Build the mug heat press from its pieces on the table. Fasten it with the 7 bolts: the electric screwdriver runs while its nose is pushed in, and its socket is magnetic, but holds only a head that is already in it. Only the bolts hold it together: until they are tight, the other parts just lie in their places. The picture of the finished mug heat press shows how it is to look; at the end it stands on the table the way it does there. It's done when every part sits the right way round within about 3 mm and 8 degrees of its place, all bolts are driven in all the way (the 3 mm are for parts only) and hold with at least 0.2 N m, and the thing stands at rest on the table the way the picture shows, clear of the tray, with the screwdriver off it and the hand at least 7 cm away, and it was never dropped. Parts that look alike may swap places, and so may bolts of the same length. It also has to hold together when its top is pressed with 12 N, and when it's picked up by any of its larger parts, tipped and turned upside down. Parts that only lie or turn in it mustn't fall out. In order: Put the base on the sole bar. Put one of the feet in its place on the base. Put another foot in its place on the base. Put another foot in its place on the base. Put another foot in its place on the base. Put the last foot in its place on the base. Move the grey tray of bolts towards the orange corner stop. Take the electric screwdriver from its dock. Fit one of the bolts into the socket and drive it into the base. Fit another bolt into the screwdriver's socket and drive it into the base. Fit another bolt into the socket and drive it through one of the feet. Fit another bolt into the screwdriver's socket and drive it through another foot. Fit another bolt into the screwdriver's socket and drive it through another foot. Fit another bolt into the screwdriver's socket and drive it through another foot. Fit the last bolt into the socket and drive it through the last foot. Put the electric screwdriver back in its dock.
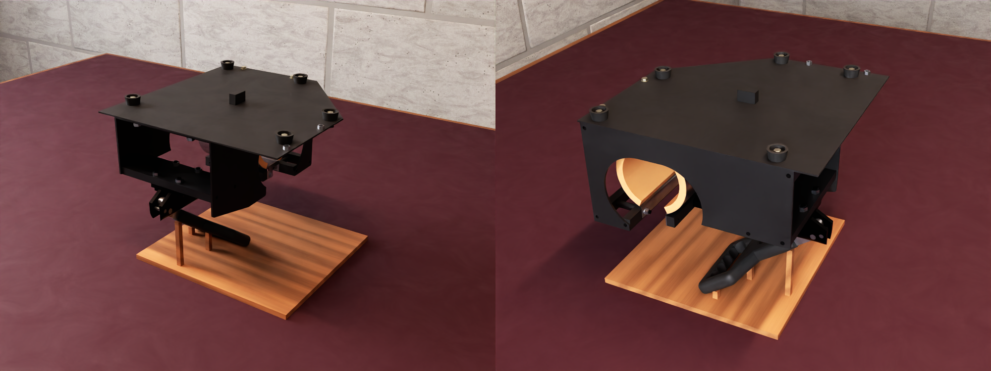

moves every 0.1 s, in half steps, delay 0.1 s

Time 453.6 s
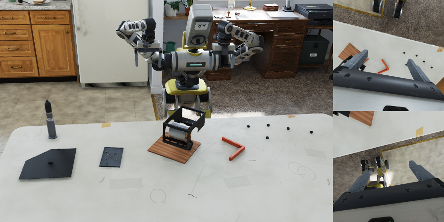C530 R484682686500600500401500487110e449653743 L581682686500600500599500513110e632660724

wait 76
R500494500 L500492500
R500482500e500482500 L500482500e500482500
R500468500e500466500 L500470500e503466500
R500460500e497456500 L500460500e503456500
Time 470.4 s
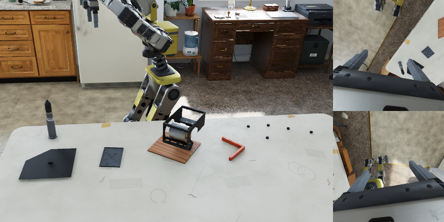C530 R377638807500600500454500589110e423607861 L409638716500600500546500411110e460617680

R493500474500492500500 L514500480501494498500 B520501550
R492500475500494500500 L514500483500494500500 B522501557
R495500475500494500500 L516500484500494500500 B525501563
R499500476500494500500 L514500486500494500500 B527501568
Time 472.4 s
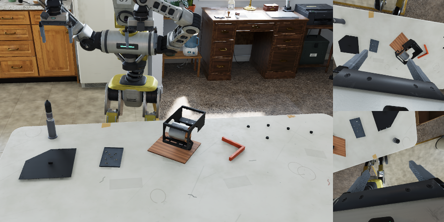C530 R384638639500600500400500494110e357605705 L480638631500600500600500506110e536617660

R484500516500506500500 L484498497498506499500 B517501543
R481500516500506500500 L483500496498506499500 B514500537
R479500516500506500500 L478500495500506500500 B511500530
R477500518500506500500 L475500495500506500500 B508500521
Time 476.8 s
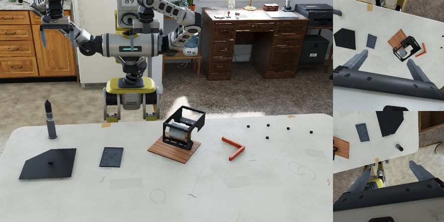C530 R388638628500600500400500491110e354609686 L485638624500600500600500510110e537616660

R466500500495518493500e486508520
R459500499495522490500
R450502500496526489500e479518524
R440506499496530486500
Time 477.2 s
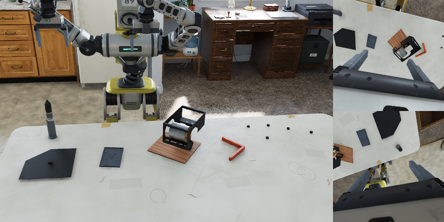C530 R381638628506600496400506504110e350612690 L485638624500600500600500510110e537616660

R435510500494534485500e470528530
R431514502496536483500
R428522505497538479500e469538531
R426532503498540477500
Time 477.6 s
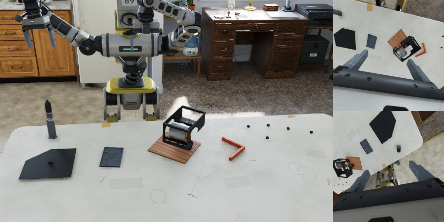C530 R367640628516598490405518527110e344618696 L485638624500600500600500510110e537616660

R426540501499540476500e467552527
R430550499502540473500
R437560497505540473500e471562515
R444570492508538472500
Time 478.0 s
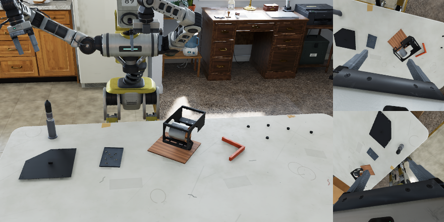C530 R352648628530594483423534553110e336630701 L485638624500600500600500510110e538616660

R453576487509534471500
R468582479512532471500
R484588473515530470500e484568481
R500590466518526473500e488572471
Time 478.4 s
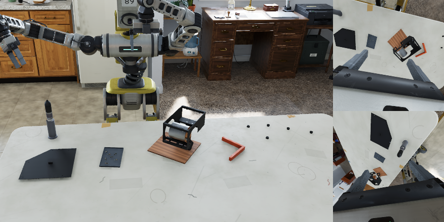C530 R342664625546587479449545573110e331644701 L485638624500600500600500510110e537616660

R515590458521520476500
R528586451521516478500
R541582445523514482500e505554444
R553572443522510487500e510544438 Le503498500
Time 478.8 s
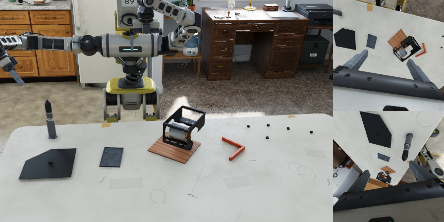C530 R344684616558579483470541586110e330659693 L485638624500600500600500510110e537616660

R563562441522508492500
R575556435523506498500e523524423
R578544435520504504500e526504425 Le500498500
R566534446518504507500e527496434
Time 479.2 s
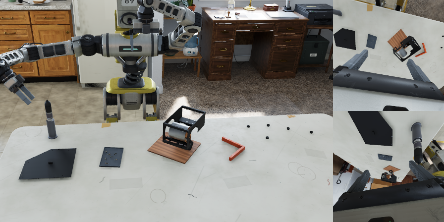C530 R357697604563578492478527594110e334667678 L484638624500600500600500510110e538615660

R563524451515502513500e530490434
R556516453513502519500e533480439
R547510456510502522500e535474443 Le499502502
R537504463508504525500e534468450
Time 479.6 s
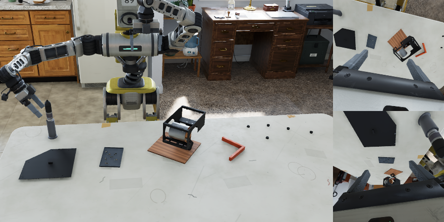C530 R371703593555583501478514597110e340665664 L485638624500600500600500510110e538615660

R523498467508504528500e533466457 Le496506502
R513492469505504528500e532458462
R502488473503506531500 Le497506500
R497482476501506530500e527458478
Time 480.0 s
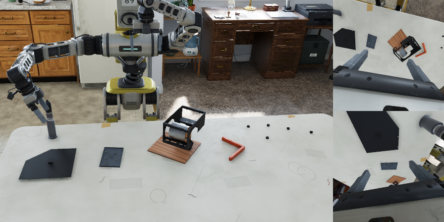C530 R377703585538592505479503598110e348658654 L485638624500600500600500510110e538615660

R488482480500506528500
R486474480497506526500e524456487
R484478484498506524500
R482474485498506521500e519468493
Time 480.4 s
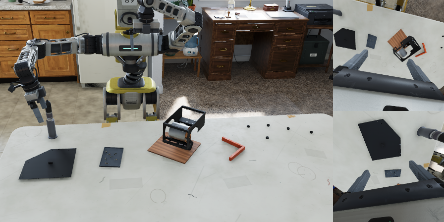C530 R375699580518598503483500599110e353649650 L485638624500600500600500510110e538616660

R483476489497506519500
R486480491497506516500
R488486493498504512500e510480498
R491490495499502507500
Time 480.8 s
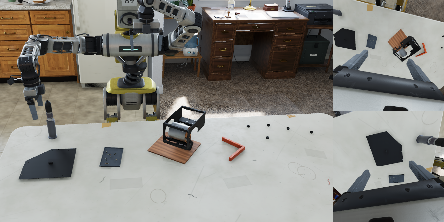C530 R372694578504600501487500599110e357644648 L485638624500600500600500510110e537616660

R494492498499502504500
hold
hold
hold
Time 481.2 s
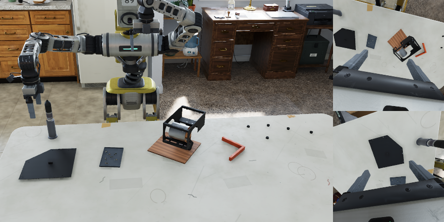C530 R370692577500600500489500599110e358642648 L485638624500600500600500510110e538616660

hold
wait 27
R500504500500500500492 L500504500499498502500
R500518500 L502512501499492507500e517500511
R499538502500500500481 L502524501498486514500e537502518
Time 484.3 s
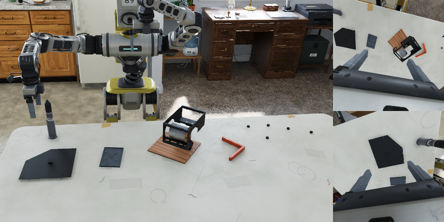C530 R370693577500600500489500599102e358642648 L485639624499600500599501511110e538616660

R497562500 L506540502498476524500
R497582497500500500474 L509554502497468534500
R501604498 L512570505500458547500
R504608498499500502472 L512582510505450556500e614576544
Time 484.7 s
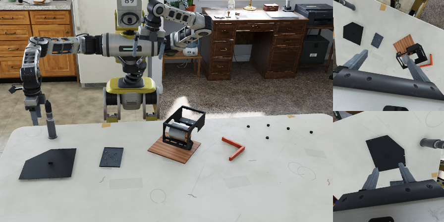C530 R370708577500600500489500599057e356647648 L486648624479598495593521530110e550620664

R506598500 L516594516511446564500
R504582501 L519598518517446569500
R501570498 L517600514523448572500
R498560499e508520491 L514596512529454571500
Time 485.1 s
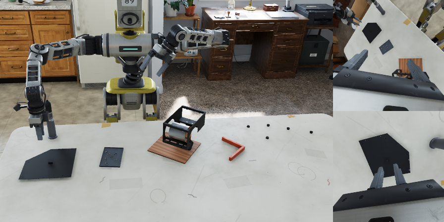C530 R371728577499600500489500599028e356655646 L489669627439578487555553564110e575640676

R497548500 L514588512533462567500
R499534502 L515578510532470561500
R499520502 L514566509527478552500
L513552506522484542500
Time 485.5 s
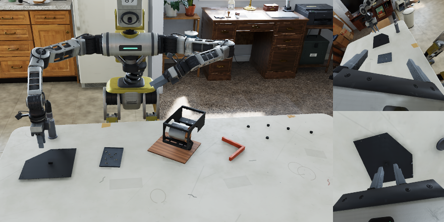C530 R370737577499600500489500599028e358659644 L492687630413545482508551586110e586659693

L510536503517490530500
L507524501511494517500
L503512500
L501504498502500501500
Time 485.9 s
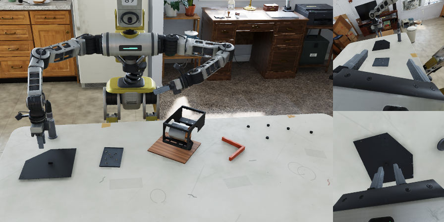C530 R370737577499600500489500599028e358660644 L494694630407530479493541591110e587665699

hold
L500500500500500500500
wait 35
R503504500
R507514498
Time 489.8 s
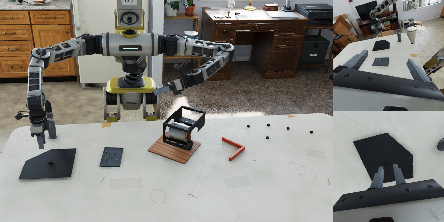C530 R370737577499600500489500599028e358660644 L494694630407530479493541591110e587665699

R512528495
R520544488
R523554488
R522552490
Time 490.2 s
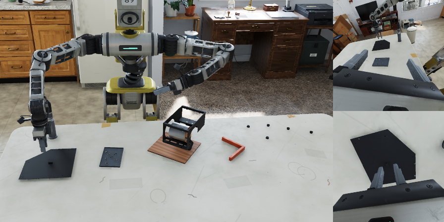C530 R373743576499600500489500599028e361663642 L494694630407530479493541591110e587665699

R516542493
R513536498
R508536499
R504536498
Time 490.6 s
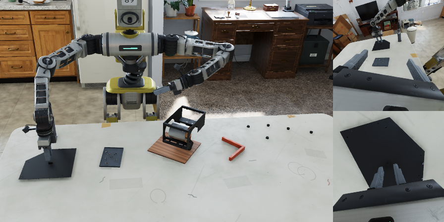C530 R377753574499600500489500599028e366669639 L494694630407530479493541591110e587665699

R503530497
R501518498
R501508498
R500502500
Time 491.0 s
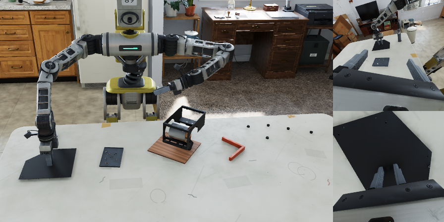C530 R377759574499600500489500599028e369673638 L494694630407530479493541591110e587665699

R502500501
hold
hold
R500500500501500498472
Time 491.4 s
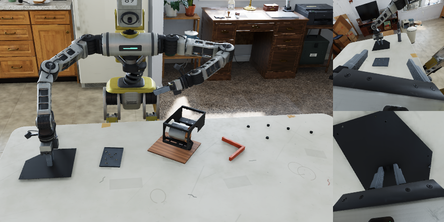C530 R378759574499600500489500599028e369673638 L494694630407530479493541591110e587665699

hold
R500502500500500500500
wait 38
R500500500
R500492500
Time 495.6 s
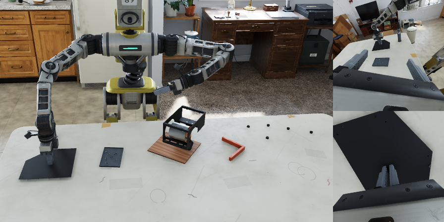C530 R378759574500600500489500599007e369673638 L494694630407530479493541591110e587665699

R500478500
R503456500
R507436501
R517434504500496500500
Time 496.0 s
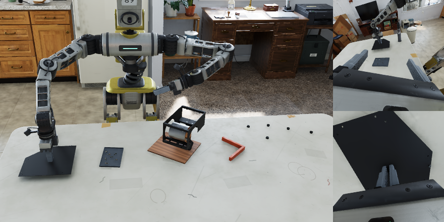C530 R378754574500600500489500599007e367670639 L494694630407530479493541591110e587665699

R532440509500492500500
R548442512500490500500 L500500500
R556436511500488500500
R562432510500484500500e504458498
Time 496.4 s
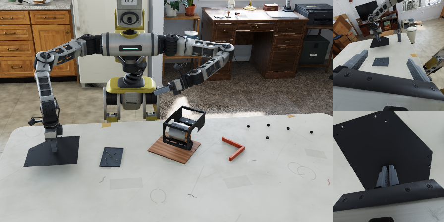C530 R386741576499600500483500599007e364662640 L494694630407530479493541591110e587665699

R565432510500484500500
R565436513498484499500
R562440516500484500500
R561438518500486500500
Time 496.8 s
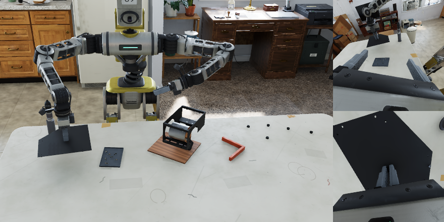C530 R399728579500600500471500596007e365654640 L494694630407530479493541591110e587665699

R562438516500486500500
R564440514501484498500e524466494
R562440513501484498500
R562438513500484500500
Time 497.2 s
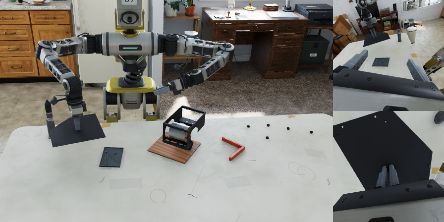C530 R412715582500600500461500592007e368648639 L494694630407530479493541591110e587665699

R562436513500486500500
R562438510498486499500
R556444505498486499500
R543456502500490500500
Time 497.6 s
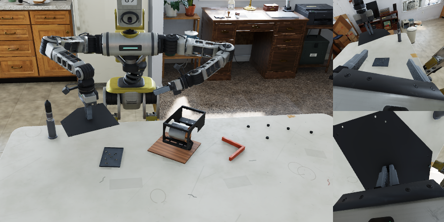C530 R426702585500600500451500587007e375642637 L494694630407530479493541591110e587665699

R529470503500494500500
R514482502500496500500
hold
hold
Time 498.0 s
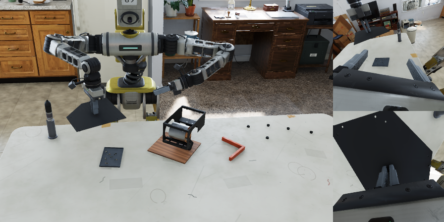C530 R431697585500600500447500585007e380639636 L494694630407530479493541591110e587665699

hold
hold
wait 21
B498500498
R493496502 L496500499500502500500 B492500489
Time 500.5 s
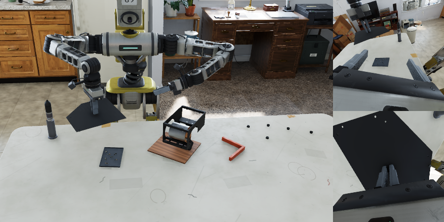C530 R431697585500600501447500585007e380639636 L494694630407530479493541591110e587665699

R476496506497504500500 L483500496500506500500 B482500475
R454494514497510500500 L467498493500508500500 B472501461
R442494519500512500500 L458496494500510500500 B462502448
R445496522500512500500 L461498493500512500500 B455503438
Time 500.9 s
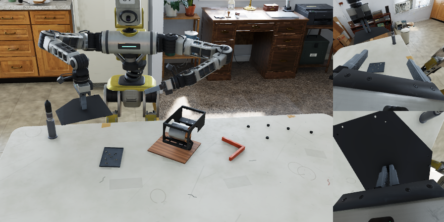C530 R412697598500600500458500591007e369639650 L481694635405530492505541591110e584666693

R452496523500510500500e464496527 L464500496499510502500 B450503431
R462494520500508500500 L469498500499508502500 B447503427
R474494515500506500500 L479498500 B447503426
R489494509 L492498501498502499500 B449504429
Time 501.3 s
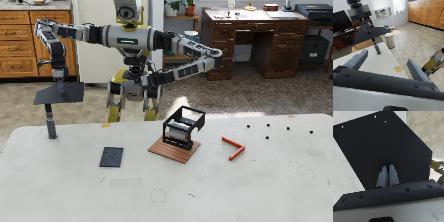C530 R379697638500600500485500599007e350639697 L455694654406529519530541586110e570668681

R504496498 L503500500 B453503435
R517498489502496501500 L515502497500498500500 B459502443
R524498481500494500500 L522502495500494500500 B467502454
R530496470500492500500 L531500492500492500500 B476501467
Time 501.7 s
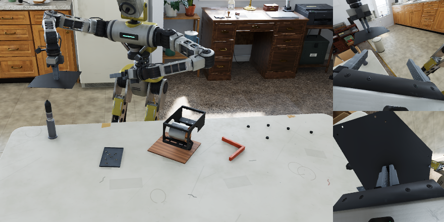C530 R366697673500600500503500600007e347639739 L443694675411530535545541579110e560668680

R539496460500490500500 L539500488502490501500 B487500481
R543498455502488501500 L543502489502488501500 B494500496
R546500452500488500500 L544502488500486500500 B492500512
R551496454499486502500 L549500492500486500500 B483500527
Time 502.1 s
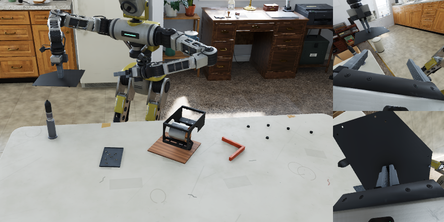C530 R372698674500600501500499600007e353639745 L450694679410529532542541581110e564667687

R556492461499486502500 L549498497500486500500 B473499540
R555494465499486502500e543496458 L547498500500488500500 B464498552
R550496469498488499500 L543498499500488500500 B457497562
R545496475498490499500 L539498504500490500500 B453497569
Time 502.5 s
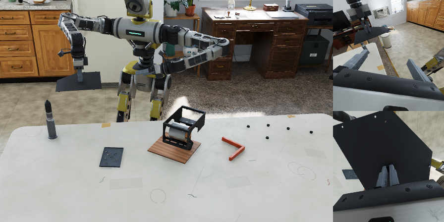C530 R403698666500600501476499597007e371640733 L477694689405530511523541588110e584665718

R540494484499492502500 L532498506500492500500 B450497573
R529496490499494502500 L523500504500494500500 B449497574
R514496496 B451497573
R498496499 L499500502 B455497568
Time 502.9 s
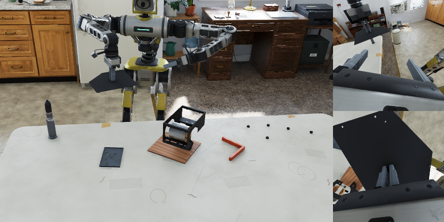C530 R443697674499600500451499587007e396640730 L508694715406529484497541591110e603663773

R486498501500502500500 L490500497500502500500 B460497560
R472498502500504500500 L480500493500506500500 B466498550
R459496505500508500500 L472500490500508500500 B474499538
R449498504500510500500 L467500483500510500500 B484500524
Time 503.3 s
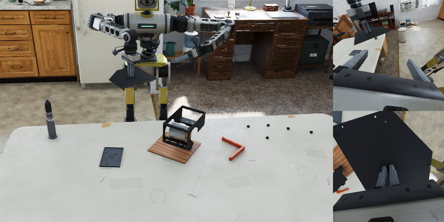C530 R462697687499600500439500579007e410640735 L520694738409529471484541590110e606663812

R444498505500512500500 L463500479500512500500 B494500511
R448498503501512498500 L466500482500510500500 B504500509
R469498503 L481500489 B514500518
R507498498500498500500 L504502501500498500500 B522501533
